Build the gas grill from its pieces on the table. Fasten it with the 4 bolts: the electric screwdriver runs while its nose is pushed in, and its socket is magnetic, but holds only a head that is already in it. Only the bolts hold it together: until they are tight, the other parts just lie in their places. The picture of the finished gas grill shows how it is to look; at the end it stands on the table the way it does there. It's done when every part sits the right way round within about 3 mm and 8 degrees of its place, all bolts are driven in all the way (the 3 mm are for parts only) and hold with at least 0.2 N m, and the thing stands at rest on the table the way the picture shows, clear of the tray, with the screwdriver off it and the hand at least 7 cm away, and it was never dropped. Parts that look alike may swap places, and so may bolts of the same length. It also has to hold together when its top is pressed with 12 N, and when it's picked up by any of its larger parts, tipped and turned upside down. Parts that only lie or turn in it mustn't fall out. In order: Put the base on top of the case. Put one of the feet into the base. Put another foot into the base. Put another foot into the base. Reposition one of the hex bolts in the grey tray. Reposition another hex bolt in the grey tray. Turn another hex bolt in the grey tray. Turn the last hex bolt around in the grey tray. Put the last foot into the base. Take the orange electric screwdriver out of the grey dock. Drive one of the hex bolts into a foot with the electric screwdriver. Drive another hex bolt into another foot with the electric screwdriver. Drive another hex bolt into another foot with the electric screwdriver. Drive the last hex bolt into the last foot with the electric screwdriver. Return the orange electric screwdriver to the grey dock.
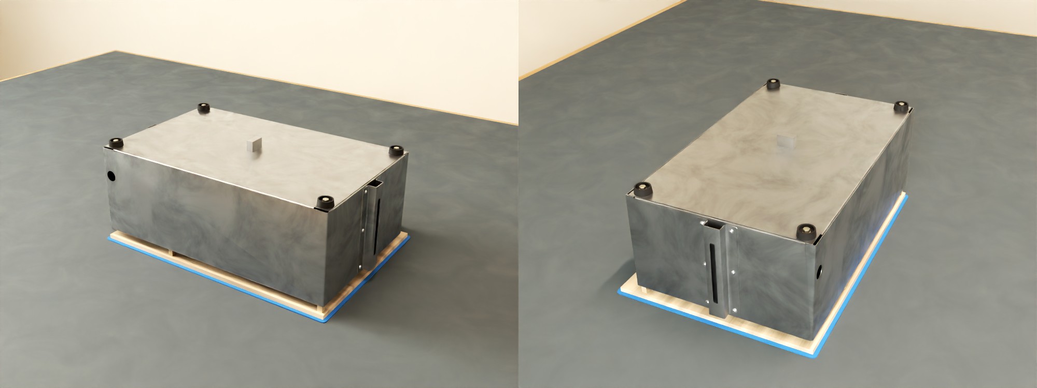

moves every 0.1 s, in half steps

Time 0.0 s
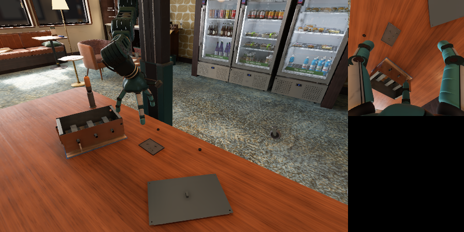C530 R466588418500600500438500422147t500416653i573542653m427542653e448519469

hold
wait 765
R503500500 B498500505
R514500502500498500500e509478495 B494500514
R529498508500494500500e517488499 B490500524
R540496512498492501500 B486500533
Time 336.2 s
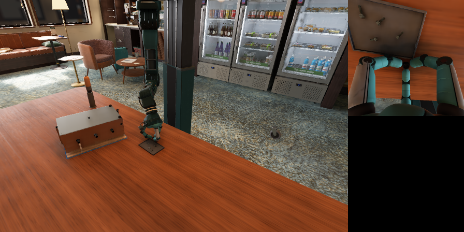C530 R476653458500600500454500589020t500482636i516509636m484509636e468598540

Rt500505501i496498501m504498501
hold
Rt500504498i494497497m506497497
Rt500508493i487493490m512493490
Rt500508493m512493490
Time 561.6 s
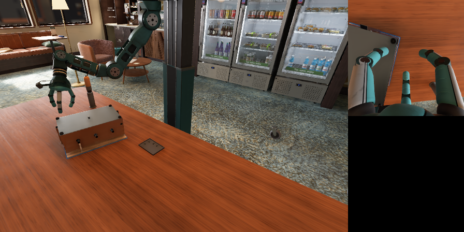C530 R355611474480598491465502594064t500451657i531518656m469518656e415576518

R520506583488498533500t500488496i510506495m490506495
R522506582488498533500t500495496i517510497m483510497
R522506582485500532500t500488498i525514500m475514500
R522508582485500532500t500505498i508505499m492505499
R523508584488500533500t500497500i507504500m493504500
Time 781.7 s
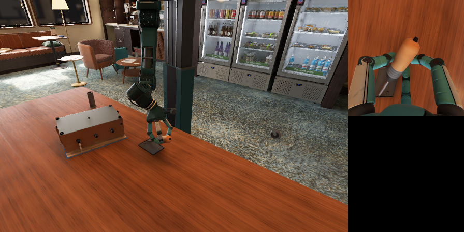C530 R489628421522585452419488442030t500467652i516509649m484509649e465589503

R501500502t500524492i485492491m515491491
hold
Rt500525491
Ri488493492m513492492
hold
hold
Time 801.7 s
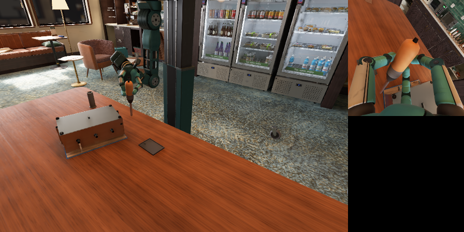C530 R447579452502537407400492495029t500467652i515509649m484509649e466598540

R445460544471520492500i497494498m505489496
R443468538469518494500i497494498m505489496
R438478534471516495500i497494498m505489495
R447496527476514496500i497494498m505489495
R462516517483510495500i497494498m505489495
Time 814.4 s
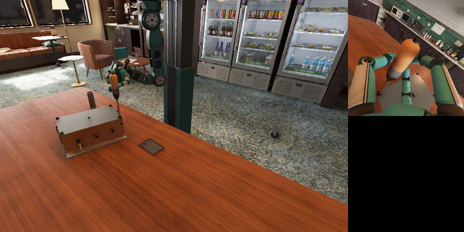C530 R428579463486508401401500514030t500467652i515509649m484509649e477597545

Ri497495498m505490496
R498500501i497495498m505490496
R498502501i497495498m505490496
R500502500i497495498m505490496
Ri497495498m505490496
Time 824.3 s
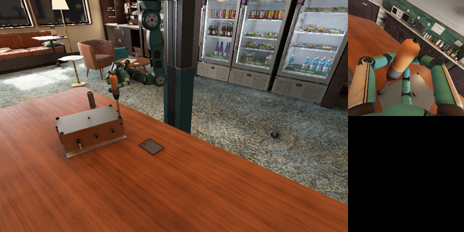C530 R428580463486508401401500514030t500467652i516509649m484509649e477597545

Rt500524490i496495497m506491496
Rt500532485i485489491m516486489
Rt500534484i484489490m517485488
Rt500534483i484489490m517485488
Rt500533484i486490491m515486489
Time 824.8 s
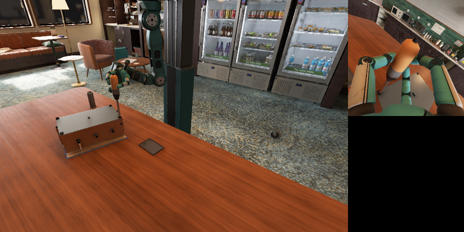C530 R428580463486508401401500514028t500467652i514508648m485509648e477597545

Ri486490492m515486490
Rt500532484i487490492m515486490
Ri487490492m515486490
Ri487490492m515486490
Rt500533484i486490491m515486489
Ri486490491m516486489
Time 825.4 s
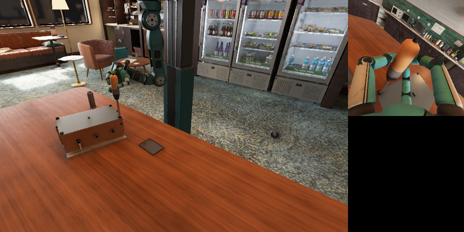C530 R428580463486508401401500514028t500467652i514508648m485509648e477597545

Ri486489491m516486489
Ri486489491m516486489
Ri486489491m515486489
Ri486490491m515486489
Ri486490491m515486489
Ri486489491m515486489
Ri486489491m515486489
Rt500533483i486489491m515485489
Ri486489491m515485489
Ri486489491m515485489
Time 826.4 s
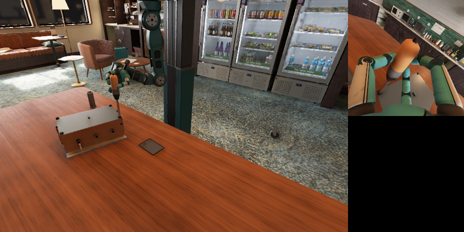C530 R428580463486508401401500514028t500467652i514508648m485509648e477597545

Rt500534483i485489491m516485489
Ri485489490m517485488
Rt500535482i485488490m517485488
Ri485488490m517485488
Ri485488490m516485488
Ri485488490m516485488
Ri485488490m516485488
Ri485488490m516485488
Ri485488490m516485488
Ri485488490m516485488
Ri485488490m516484488
Ri485488490m516484488
Ri485488490m516484488
Ri485488490m516484488
Ri485488490m516484488
Ri485488490m516484488
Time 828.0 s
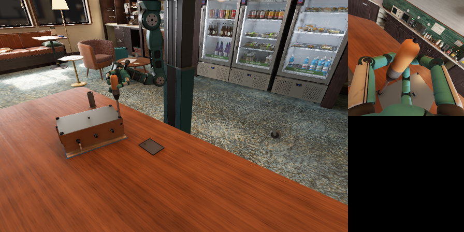C530 R428580463486508401401500514027t500467652i514508648m485508648e477597545

Ri485488491m516484489
Ri485488491m516484489
Ri485488491m516484489
Ri485488490m516484488
Ri486488491m516484489
Rt500534483i486489491m515485489
Ri486489491m515485489
Ri487489491m515485489
Ri487489491m515485489
Ri487489492m515485490
Ri487489492m515485490
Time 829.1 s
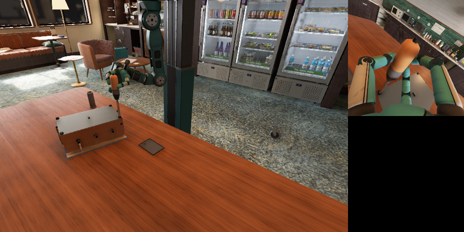C530 R428580463486508401401500514028t500467652i514508648m485509648e477597545

Ri487489492m515485490
Ri487489491m515485489
Ri487489491m514485489
R500502500i487489492m514485490
R500506500i487489492m514485490
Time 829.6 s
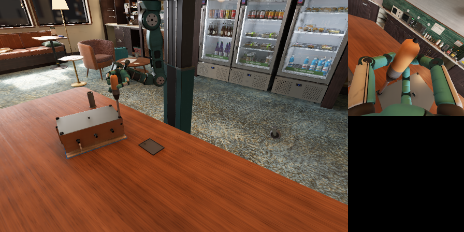C530 R428580463486508401401500514028t500467652i514508648m485509648e477597545

Ri487489492m514485490
R500506500i487489492m514485490
R500506500i487489492m514485490
R500506503i487489492m514485490
R500506503i487489492m514485490
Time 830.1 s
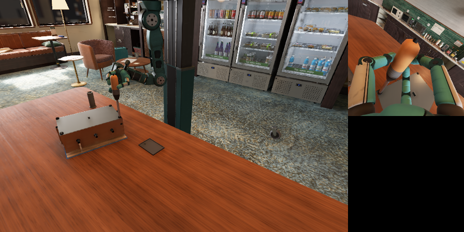C530 R428580464486507401401500514028t500467652i514508649m485509648e477597545

R498508501i487489492m514485490
Ri487489492m514485490
R499506498i487489492m514485490
R498506497i487489492m513485490
R499506496i487489492m513485490
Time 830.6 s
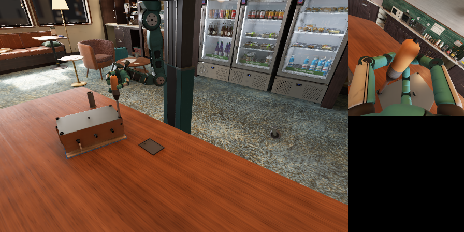C530 R428581464486507401401501514028t500467652i515508649m485508648e477597545

R499508496t500531487i479488485m521488485
R500508497
R503506498
Rt500532486
R503506500
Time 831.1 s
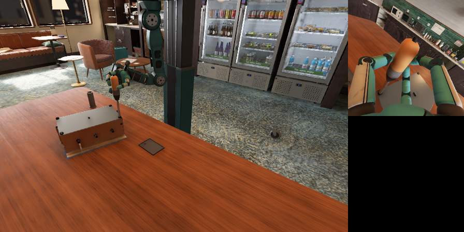C530 R428581463486507401401501514026t500466652i513508647m486508647e477597545

R503508500t500533485i480488485
R501506502m521488486
R501506502
R500506503t500534484m521487485
R498508501i480488486
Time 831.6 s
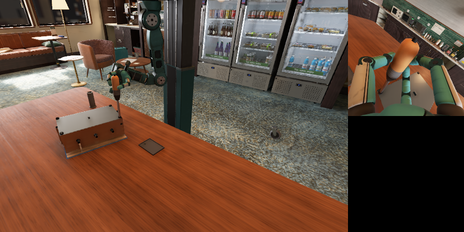C530 R428581464486507401401500514026t500466652i513507647m487508647e478597545

hold
R498506497m521487485
Rt500535484m521487485
Ri480488486m521487485
R500508497i480488486m521487485
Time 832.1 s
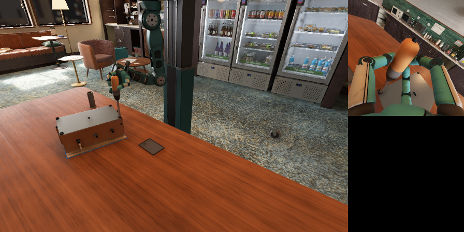C530 R428581464486507401401501514025t500466652i513507647m487508647e478597545

Ri480488486m521487485
R499506498m521487485
Rm521487485
Ri481488486m521487485
R500508500m520487486
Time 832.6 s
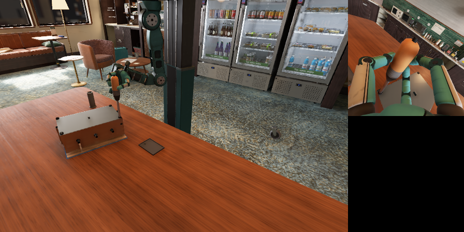C530 R428582464486508401401501514025t500466652i513507647m487508646e478597545

Ri481488487m520487486
Ri481488487m520487486
Ri481488487m520487486
Ri481488487m520487486
Ri481488487m520487486
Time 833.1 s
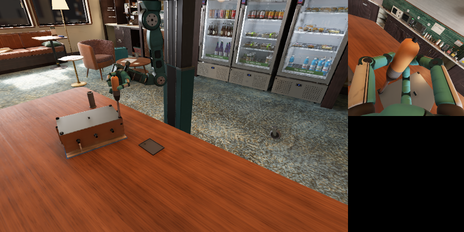C530 R428582464486508401401501514025t500466652i513507647m487508647e478597545

Ri481488487m520487486
R499508498i481488487m520486486
Ri481488487m520486486
Ri481488487m520486486
Ri482488487m520486486
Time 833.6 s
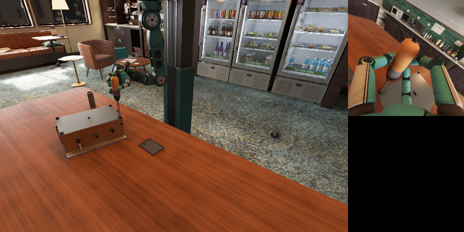C530 R428582464486507401401501514025t500466652i513507647m487508647e478597545

Ri482488487m519486486
Rt500534484i482488487m520486486
Ri482488487m519486486
R500508500i482488487m520486485
R501504502t500484510i518510511m483510510
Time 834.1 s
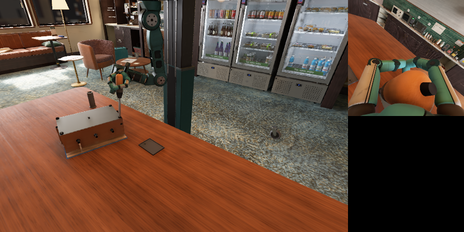C530 R428583464486508401401501514000t500492642i505503642m494503643e478597545

R500502500t500483510i517510510
R500500500t500484509
hold
hold
hold
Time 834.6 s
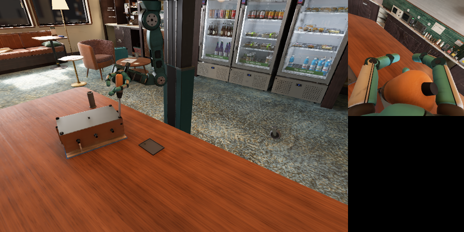C530 R428583464486508401401501514034t500475653i522513652m478513653e478597545

hold
hold
hold
hold
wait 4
R502502499
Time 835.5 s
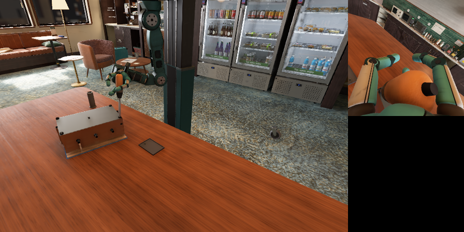C530 R428583464486508401401501514034t500474653i522513652m477513653e478597545

R500506497
R499510498
R499510498
R499510498
R502510499
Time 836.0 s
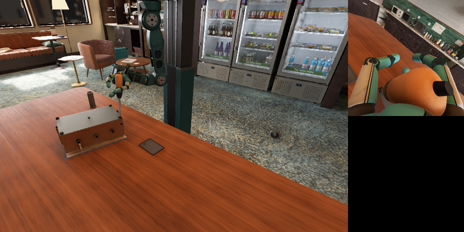C530 R428585464486508401401501514035t500474653i522513652m477513653e479597546

R502510499
R499508498
R499504498
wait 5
Ri501500501
hold
hold
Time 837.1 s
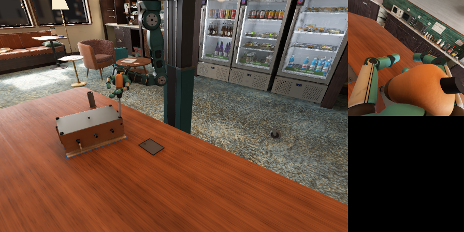C530 R428587464486508401401501514035t500474653i523513653m477513653e479597546

R499502498
R500506497
R500508497
R500506500i499500500
R500506500i499499499
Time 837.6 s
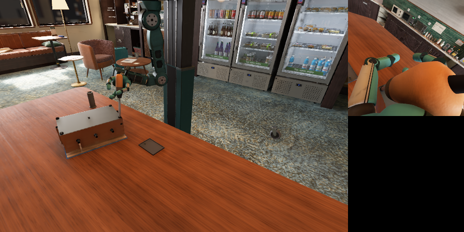C530 R428588464486508401401501514035t500474653i523513653m477513653e479597546

R499508498
R499510498
R500510500
R502508499
hold
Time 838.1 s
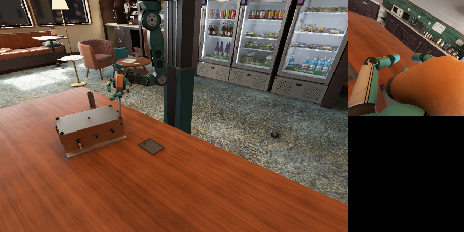C530 R428590464486508401401501514034t500474653i522513652m477513653e480597546

hold
hold
hold
Ri501500500
hold
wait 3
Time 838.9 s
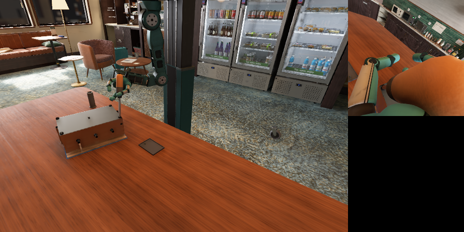C530 R428590464486508401401501514035t500474653i523513652m477513653e480597546

R499504498
R499508498
R500510500
R500510500
R499508498
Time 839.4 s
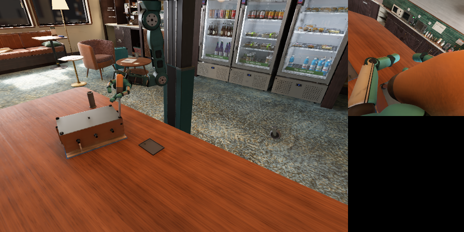C530 R428592464486508401401501514035t500474653i523513652m477513653e480597546

R500508497
R502510499
R500510500
hold
R499502498
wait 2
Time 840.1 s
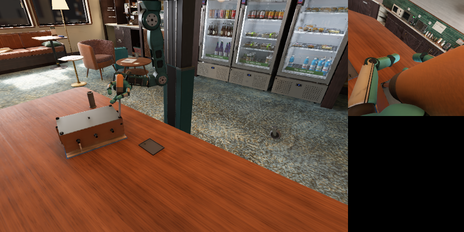C530 R428594464486508401401501514035t500474653i523513652m477513653e480597546

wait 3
Ri499500501
hold
hold
R500504500i499500500
R500508500
R502510499i500500499
R500510497
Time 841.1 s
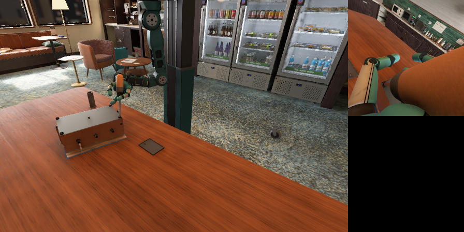C530 R428596464486508401401501514034t500474653i522513653m477513653e480596546

R499510498
R499508498
R500510500
R502510499
hold
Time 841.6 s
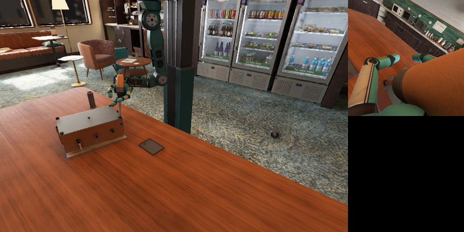C530 R428598464486508401401501514035t500474653i522513652m477513653e481596546

hold
R499500498
hold
hold
hold
hold
